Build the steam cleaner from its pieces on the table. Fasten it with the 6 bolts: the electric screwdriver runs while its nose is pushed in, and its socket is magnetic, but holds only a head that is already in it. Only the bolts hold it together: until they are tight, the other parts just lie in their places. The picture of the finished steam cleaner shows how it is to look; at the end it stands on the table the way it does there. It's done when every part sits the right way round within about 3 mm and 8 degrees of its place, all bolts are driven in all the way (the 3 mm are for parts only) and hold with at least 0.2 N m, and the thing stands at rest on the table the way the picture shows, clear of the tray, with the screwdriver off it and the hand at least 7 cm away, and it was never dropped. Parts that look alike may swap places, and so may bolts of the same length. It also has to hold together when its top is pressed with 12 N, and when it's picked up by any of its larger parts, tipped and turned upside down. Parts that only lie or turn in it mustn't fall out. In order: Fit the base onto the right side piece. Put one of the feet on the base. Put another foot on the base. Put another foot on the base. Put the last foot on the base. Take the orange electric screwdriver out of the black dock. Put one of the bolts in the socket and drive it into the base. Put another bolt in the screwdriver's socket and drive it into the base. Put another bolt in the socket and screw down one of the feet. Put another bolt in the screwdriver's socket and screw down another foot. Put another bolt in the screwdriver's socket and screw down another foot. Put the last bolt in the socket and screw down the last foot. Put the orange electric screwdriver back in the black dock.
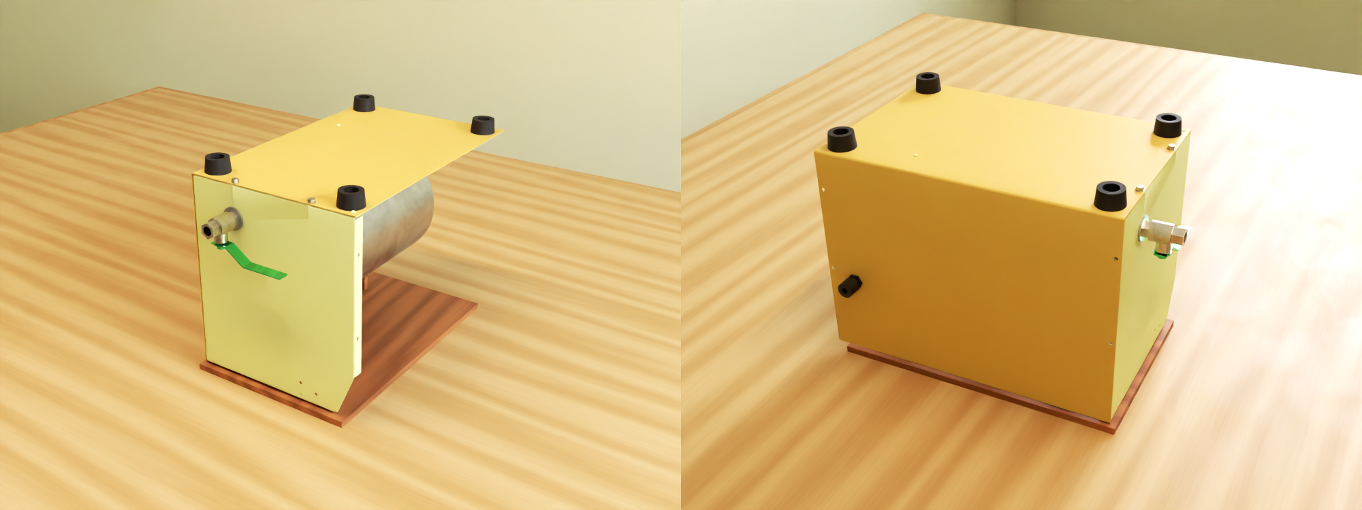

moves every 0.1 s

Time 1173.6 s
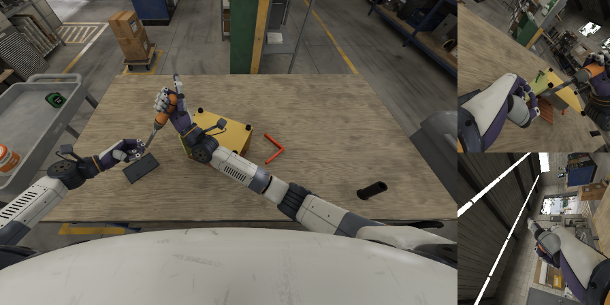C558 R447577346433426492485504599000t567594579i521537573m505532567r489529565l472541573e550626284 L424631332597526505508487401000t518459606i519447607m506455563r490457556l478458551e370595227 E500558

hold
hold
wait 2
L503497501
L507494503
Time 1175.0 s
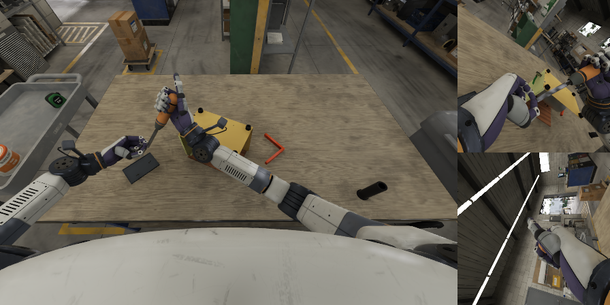C558 R448577346432427492485503599000t567594579i521537573m505532567r489529565l472541573e551626285 L427628334597526505508487401000t518459606i519447608m507455563r490457556l478458551e369594229 E500558

hold
L502501500
hold
Li501504498
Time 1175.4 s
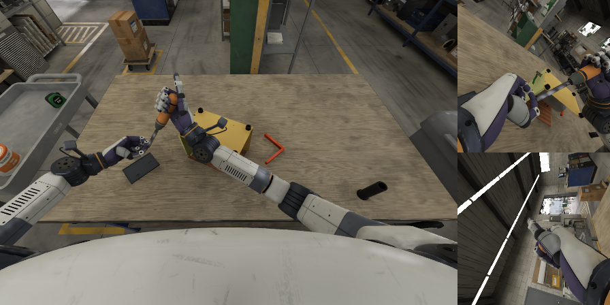C558 R448577346432427492485503599000t567594579i521537573m505532567r489529565l472541573e551626285 L428629334597526505508487401000t518459606i519446608m507455563r490457556l478458551e369594229 E500558

hold
hold
Li501505497
L501499500t501492495i501506496e505507498
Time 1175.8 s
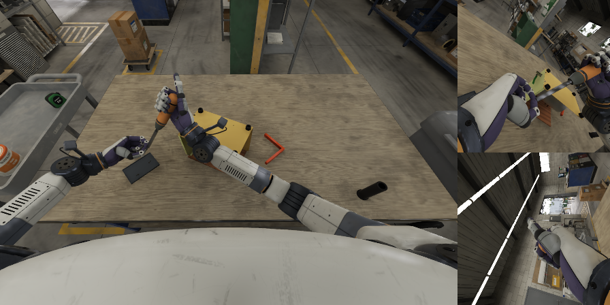C558 R448577346432427492485503599000t567594579i521537573m505532567r489529565l472541573e551626285 L428629334597526505508487401000t518459606i519446608m507455563r490457556l478458551e369594229 E500558

Li501507496e510515495
Le514521494
Le515522494
L501500500503496501500e518523488
